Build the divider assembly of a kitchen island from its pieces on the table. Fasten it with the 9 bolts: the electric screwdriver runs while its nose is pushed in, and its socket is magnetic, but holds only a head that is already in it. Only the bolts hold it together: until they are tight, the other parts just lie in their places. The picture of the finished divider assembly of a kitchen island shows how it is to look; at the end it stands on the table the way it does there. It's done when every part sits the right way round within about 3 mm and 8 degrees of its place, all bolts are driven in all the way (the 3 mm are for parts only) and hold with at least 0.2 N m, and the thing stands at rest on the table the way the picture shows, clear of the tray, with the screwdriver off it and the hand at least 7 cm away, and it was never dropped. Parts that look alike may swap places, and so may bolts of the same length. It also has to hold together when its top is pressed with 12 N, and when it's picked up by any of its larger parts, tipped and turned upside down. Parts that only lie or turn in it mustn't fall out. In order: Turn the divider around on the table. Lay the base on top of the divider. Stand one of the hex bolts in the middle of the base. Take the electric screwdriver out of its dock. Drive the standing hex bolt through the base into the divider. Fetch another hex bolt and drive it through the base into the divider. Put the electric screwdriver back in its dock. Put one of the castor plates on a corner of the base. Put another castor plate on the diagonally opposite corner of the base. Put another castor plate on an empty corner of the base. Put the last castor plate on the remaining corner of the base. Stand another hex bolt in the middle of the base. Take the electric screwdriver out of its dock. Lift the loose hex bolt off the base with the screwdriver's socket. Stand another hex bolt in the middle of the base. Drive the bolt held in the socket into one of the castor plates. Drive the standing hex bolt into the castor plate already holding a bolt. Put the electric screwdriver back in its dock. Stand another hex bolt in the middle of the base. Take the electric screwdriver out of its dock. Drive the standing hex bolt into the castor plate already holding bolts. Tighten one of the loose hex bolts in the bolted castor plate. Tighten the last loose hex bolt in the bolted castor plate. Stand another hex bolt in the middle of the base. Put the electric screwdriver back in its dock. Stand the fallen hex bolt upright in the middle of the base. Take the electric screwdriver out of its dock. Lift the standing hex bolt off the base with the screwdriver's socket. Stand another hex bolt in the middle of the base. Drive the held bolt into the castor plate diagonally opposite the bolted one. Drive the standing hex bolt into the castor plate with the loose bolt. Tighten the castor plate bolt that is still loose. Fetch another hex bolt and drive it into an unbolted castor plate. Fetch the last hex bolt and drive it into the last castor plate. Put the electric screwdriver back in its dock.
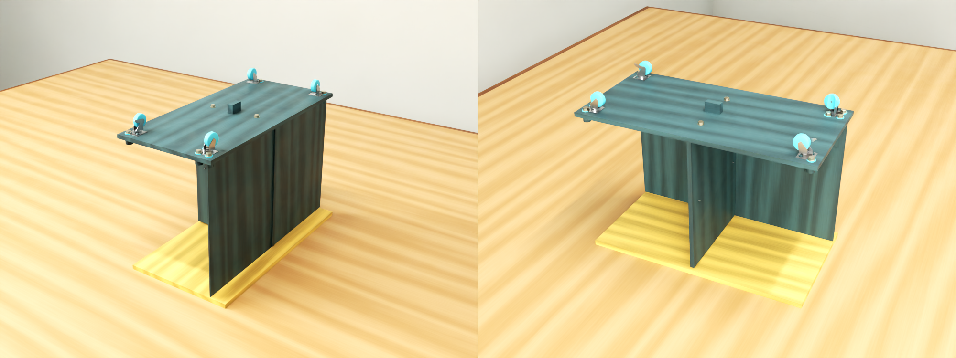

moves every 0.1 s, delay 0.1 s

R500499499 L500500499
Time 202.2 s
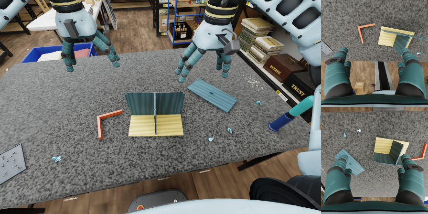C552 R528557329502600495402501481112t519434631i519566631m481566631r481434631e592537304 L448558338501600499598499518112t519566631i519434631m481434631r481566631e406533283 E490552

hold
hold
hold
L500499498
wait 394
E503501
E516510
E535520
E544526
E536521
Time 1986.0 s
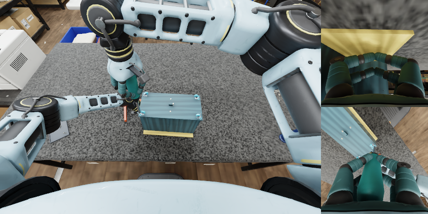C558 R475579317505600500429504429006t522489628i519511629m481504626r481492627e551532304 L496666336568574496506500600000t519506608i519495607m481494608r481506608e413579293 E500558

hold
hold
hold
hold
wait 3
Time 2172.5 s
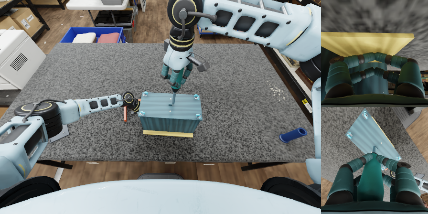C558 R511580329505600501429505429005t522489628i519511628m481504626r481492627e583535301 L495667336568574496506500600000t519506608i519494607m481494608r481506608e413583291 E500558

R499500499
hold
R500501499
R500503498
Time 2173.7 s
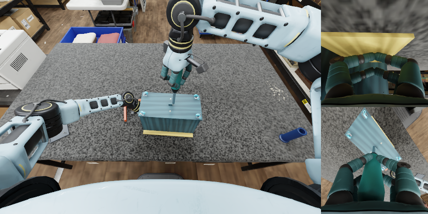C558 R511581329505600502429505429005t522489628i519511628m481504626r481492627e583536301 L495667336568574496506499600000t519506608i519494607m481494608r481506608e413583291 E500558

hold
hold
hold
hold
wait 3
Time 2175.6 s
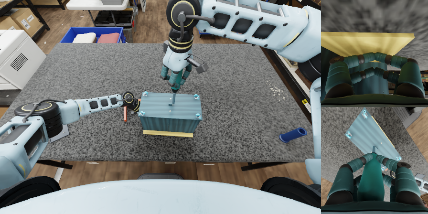C558 R511581329505600502429505430005t522489628i519511628m481504626r481492627e583536301 L495667336568574496506499600000t519506608i519494607m481494608r481506608e413583291 E500558

R501502498
hold
hold
hold
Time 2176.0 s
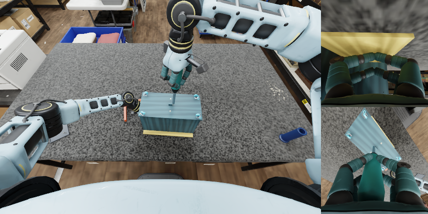C558 R511581329505600502429505429005t522489628i519511628m481504626r481492627e583536301 L495667336568574496506500600000t519506608i519494607m481494608r481506608e413583291 E500558

hold
hold
hold
hold
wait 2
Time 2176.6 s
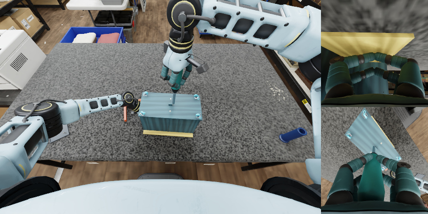C558 R511581329505600502429505429005t522489628i519511628m481504626r481492627e583536301 L495667336568574496506499600000t519506608i519494607m481494608r481506608e413583291 E500558

hold
R500503498
R500504498
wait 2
R501503500
R501502501
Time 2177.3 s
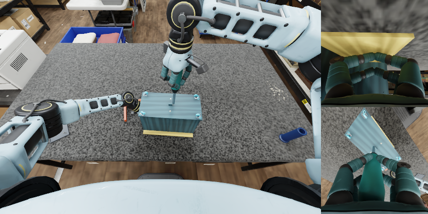C558 R511581329505600502429505430005t522489628i519511628m481504626r481492627e583536301 L495667336568574496506499600000t519506608i519494607m481494608r481506608e413583291 E500558

hold
hold
R500503498
R500503497
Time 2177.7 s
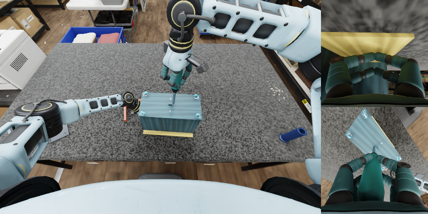C558 R511581329505600502429505429005t522489628i519511628m481504626r481492627e583536301 L495667336568574496506500600000t519506608i519494607m481494608r481506608e413583291 E500558

hold
R500502499
hold
hold
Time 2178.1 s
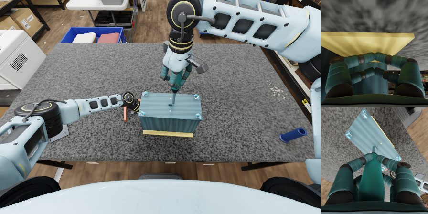C558 R511581329505600502429505430005t522489628i519511628m481504626r481492627e583536301 L495667336568574496506499600000t519506608i519494607m481494608r481506608e413583291 E500558

hold
hold
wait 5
R501501499
R502499499
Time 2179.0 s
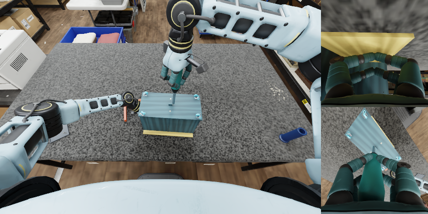C558 R511581329505600502429505429005t522489628i519511628m481504626r481492627e583536301 L495667336568574496506499600000t519506608i519494607m481494608r481506608e413583291 E500558

R502498499
R502498499
R501498498
hold
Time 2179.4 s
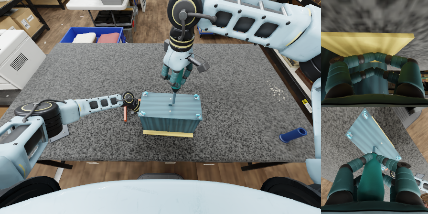C558 R511580329505600502429505429005t522489628i519511628m481504626r481492627e583535301 L495667336568574496506500600000t519506608i519494607m481494608r481506608e413583291 E500558

hold
hold
hold
hold
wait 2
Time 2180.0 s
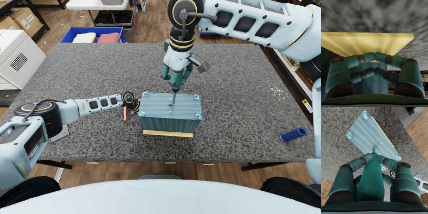C558 R511580329505600502429505429005t522489628i519511628m481504626r481492627e583535300 L495666336568574496506500600000t519506608i519494607m481494608r481506608e413583291 E500558

hold
hold
hold
hold
hold
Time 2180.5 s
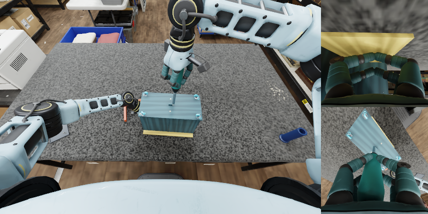C558 R511580329505600502429505429005t522489628i519511628m481504626r481492627e583535300 L495667336568574496506500600000t519506608i519494607m481494608r481506608e413583291 E500558

hold
hold
R501499499
R501494499
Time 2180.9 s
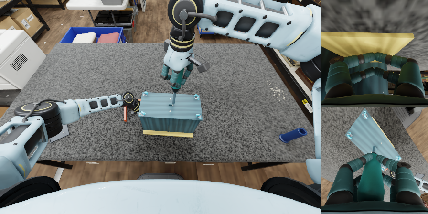C558 R511580329505600502429505429005t522489628i519511628m481504626r481492627e583535300 L495667336568574496506500600000t519506608i519494607m481494608r481506608e413583291 E500558

R500488498
R493484497
R483483495500500501500
R473485494499500501500
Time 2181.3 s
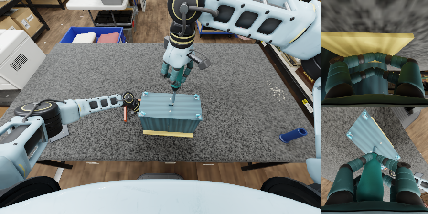C558 R510577328505600501429504429005t522489628i519511628m481504626r481492627e583534300 L495667336568574496506500600000t519506608i519494607m481494608r481506608e412583290 E500558

R466487493
R466490493499500501500
R472493494
R482495495
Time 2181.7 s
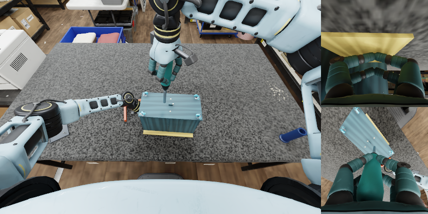C558 R500574327504600500429503429005t522489628i519511628m481504626r481492627e575532302 L495667336568574496506500600000t519506608i519494607m481494608r481506608e413583290 E500558

R491496496500500501500
hold
hold
hold
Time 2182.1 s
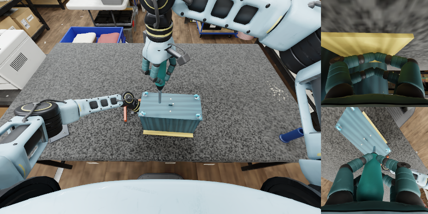C558 R497573326503600500429502429005t522489628i519511628m481504626r481492627e571532303 L495667336568574496506500600000t519506608i519494607m481494608r481506608e413583291 E500558

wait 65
R502499499
R508501502
R516503505
R525505507
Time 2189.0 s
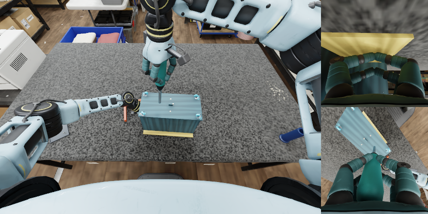C558 R497573326503600500429502429005t522489628i519511628m481504626r481492627e571532303 L495667336568574496506500600000t519506608i519494607m481494608r481506608e413583291 E500558

R531506507501500499500
R534507507
R533506507
R529505507
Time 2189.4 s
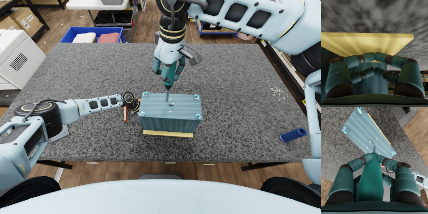C558 R506575329504600501429503429005t522489628i519511628m481504626r481492627e578533302 L495667336568574496506500600000t519506608i519494607m481494608r481506608e413583290 E500558

R523503506500500499500
R515501504
hold
hold
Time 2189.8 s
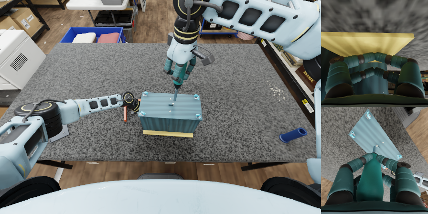C558 R514577331504600501429503429005t522489628i519511628m481504626r481492627e584535300 L495667336568574496506500600000t519506608i519494607m481494608r481506608e412583290 E500558

hold
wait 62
R500499498
R497500494
R493501490501500500500
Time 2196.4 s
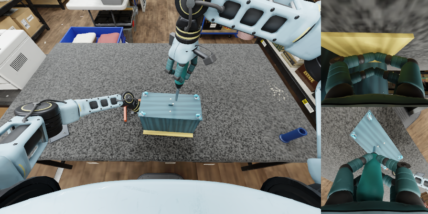C558 R514577331504600501429504429005t522489628i519511628m481504626r481492627e585535300 L495667336568574496506500600000t519506608i519494607m481494608r481506608e413583291 E500558

R491503489
R493505491
R497505494
hold
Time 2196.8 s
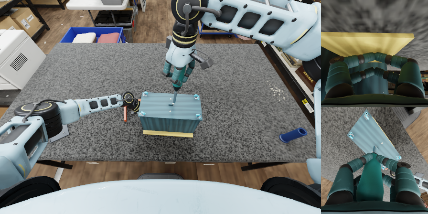C558 R512579329505600501429504429005t522489628i519511628m481504626r481492627e584535300 L495667336568574496506500600000t519506608i519494607m481494608r481506608e413583291 E500558

hold
hold
hold
hold
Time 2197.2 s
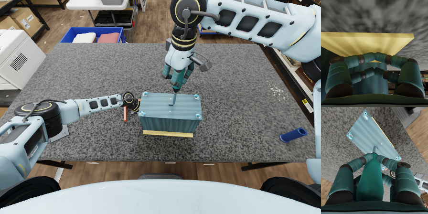C558 R512580328504600501429504429005t522489628i519511628m481504626r481492627e584536300 L495667336568574496506500600000t519506608i519494607m481494608r481506608e413583291 E500558

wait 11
R500499498
R501500498
hold
hold
hold
hold
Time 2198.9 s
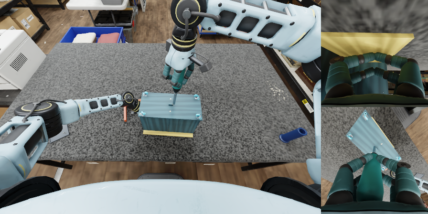C558 R512580328504600501429504429005t522489628i519511628m481504626r481492627e584536300 L495667336568574496506500600000t519506608i519494607m481494608r481506608e413583291 E500558

hold
hold
hold
hold
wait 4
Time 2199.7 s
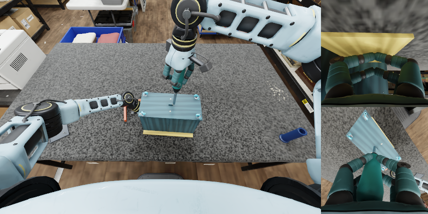C558 R512580328504600501429504429005t522489628i519511628m481504626r481492627e584536300 L495667336568574496506500600000t519506608i519494607m481494608r481506608e413583291 E500558

hold
hold
R500498498
R499497498
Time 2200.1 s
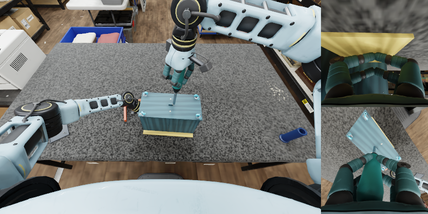C558 R512580328504600501429504429005t522489628i519511628m481504626r481492627e584536300 L495667336568574496506500600000t519506608i519494607m481494608r481506608e413583291 E500558

hold
R500497499
R500498499
R499498499
R498499499
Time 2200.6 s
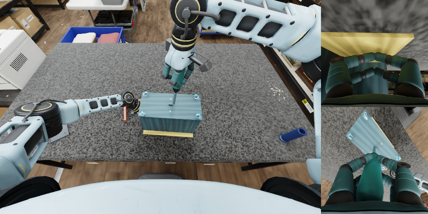C558 R512580328504600501429504429005t522489628i519511628m481504626r481492627e584536300 L495667336568574496506500600000t519506608i519494607m481494608r481506608e413583291 E500558

hold
hold
R500498499
hold
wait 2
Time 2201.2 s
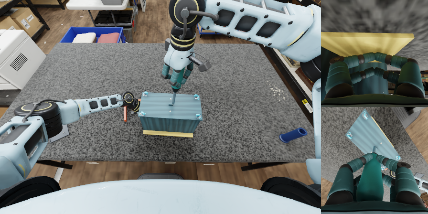C558 R511580329504600501429504429005t522489628i519511628m481504626r481492627e584536300 L495667336568574496506500600000t519506608i519494607m481494608r481506608e413583291 E500558

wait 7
R500499498
hold
R500500499
hold
hold
hold
R500499498
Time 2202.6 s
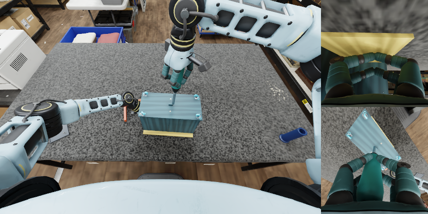C558 R511580329504600501429504429005t522489628i519511628m481504626r481492627e584536300 L495667336568574496506500600000t519506608i519494607m481494608r481506608e413583291 E500558

hold
hold
hold
hold
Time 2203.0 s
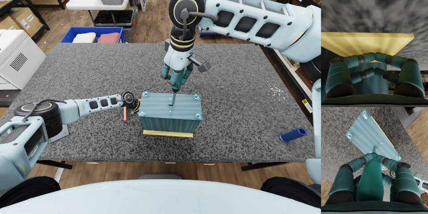C558 R511580329504600501429504429005t522489628i519511628m481504626r481492627e584536300 L495667336568574496506500600000t519506608i519494607m481494608r481506608e413583291 E500558

hold
hold
hold
hold
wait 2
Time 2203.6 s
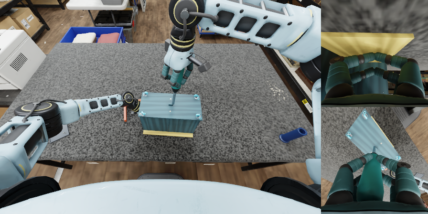C558 R511580329504600501429504429005t522489628i519511628m481504626r481492627e584536300 L495667336568574496506500600000t519506608i519494607m481494608r481506608e413583291 E500558

hold
hold
hold
R500499499
R499499499
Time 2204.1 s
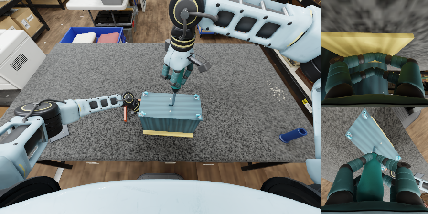C558 R511580329504600501429504429005t522489628i519511628m481504626r481492627e584536300 L495667336568574496506500600000t519506608i519494607m481494608r481506608e413583291 E500558

hold
hold
hold
R499500498
hold
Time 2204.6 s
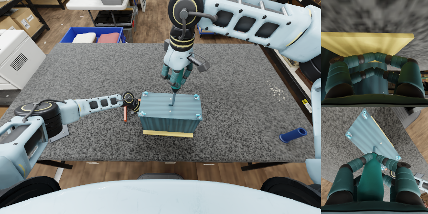C558 R511580329505600501429504429005t522489628i519511628m481504626r481492627e583536301 L495667336568574496506500600000t519506608i519494607m481494608r481506608e413583291 E500558

R500501498
R500502498
R500503498
R500505499
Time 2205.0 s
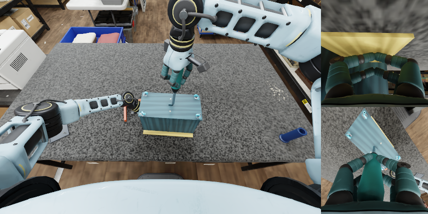C558 R511580329505600501429504429005t522489628i519511628m481504626r481492627e583536301 L495667336568574496506499600000t519506608i519494607m481494608r481506608e413583291 E500558

R500505499
R500505499
R500503499500500500500
hold
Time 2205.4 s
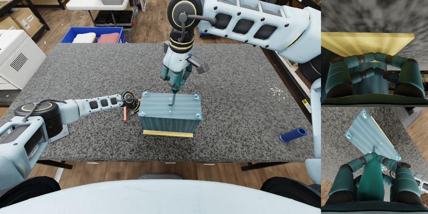C558 R511581329505600501429504429005t522489628i519511628m481504626r481492627e583536301 L495667336568574496506499600000t519506608i519494607m481494608r481506608e413583291 E500558

hold
hold
hold
hold
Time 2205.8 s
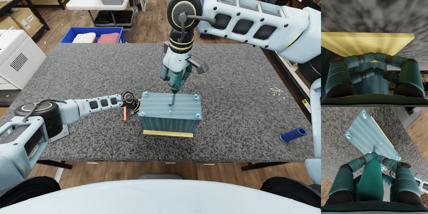C558 R511581329505600501429504429005t522489628i519511628m481504626r481492627e583536301 L495667336568574496506499600000t519506608i519494607m481494608r481506608e413583291 E500558

hold
hold
hold
hold
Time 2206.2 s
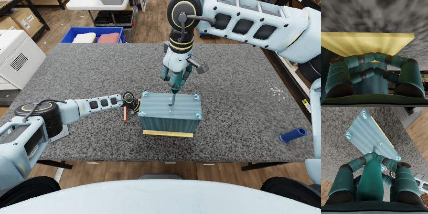C558 R511581329505600501429504429005t522489628i519511628m481504626r481492627e583536301 L495667336568574496506499600000t519506608i519494607m481494608r481506608e413583291 E500558

hold
hold
hold
R501500499
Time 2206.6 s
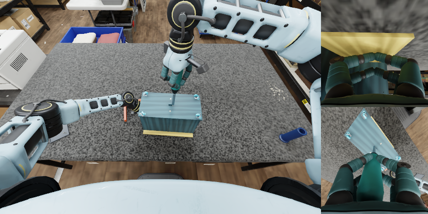C558 R511581329505600501429504429005t522489628i519511628m481504626r481492627e583536301 L495667336568574496506499600000t519506608i519494607m481494608r481506608e413583291 E500558

R502498499
R502496499
hold
R501498499
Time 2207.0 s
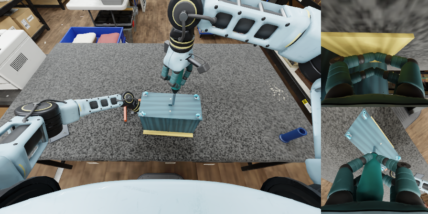C558 R511581328505600501429504429005t522489628i519511628m481504626r481492627e583536301 L495667336568574496506500600000t519506608i519494607m481494608r481506608e413583291 E500558

hold
hold
hold
R500498499
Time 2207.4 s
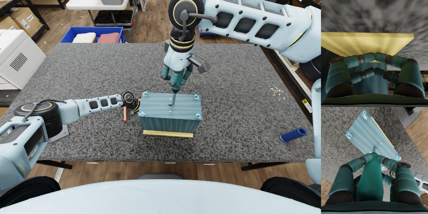C558 R511581328505600501429504429005t522489628i519511628m481504626r481492627e583536300 L495667336568574496506500600000t519506608i519494607m481494608r481506608e413583291 E500558

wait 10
R501496498
R501490498
R497485498
R488483497
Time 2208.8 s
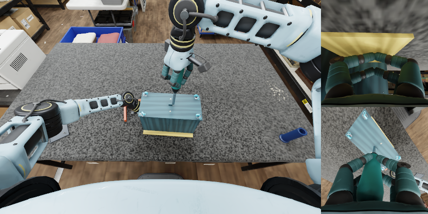C558 R511580328505600501429504429005t522489628i519511628m481504626r481492627e583536300 L495667336568574496506500600000t519506608i519494607m481494608r481506608e413583290 E500558

R478484495
R469487493
R465489492
R468491492
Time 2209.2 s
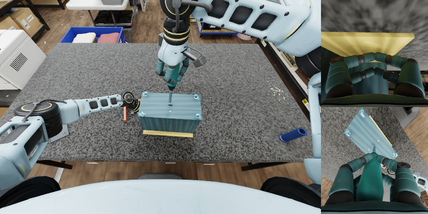C558 R506575328505600501429504430005t522489628i519511628m481504626r481492627e578533302 L495667336567574496506500600000t519506608i519494607m481494608r481506608e413583291 E500558

R476493493
R486495495
hold
hold
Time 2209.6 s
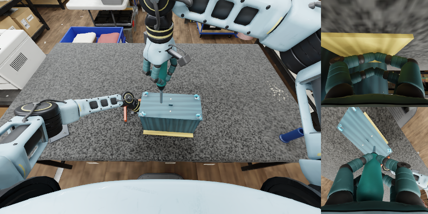C558 R497573326505600501429504429005t522489628i519511628m481504626r481492627e571532303 L496667336568574496506500600000t519506608i519494607m481494608r481506608e413583291 E500558

hold
hold
hold
hold
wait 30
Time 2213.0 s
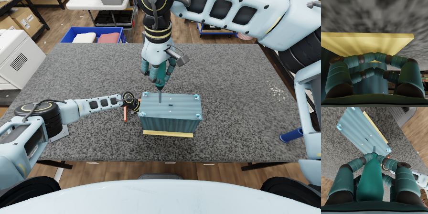C558 R497573326505600501429504429005t522489628i519511628m481504626r481492627e570531303 L495667336568574496506500600000t519506608i519494607m481494608r481506608e413583291 E500558

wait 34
R497498498
R490497496
R479495493
R467494489
R459495487
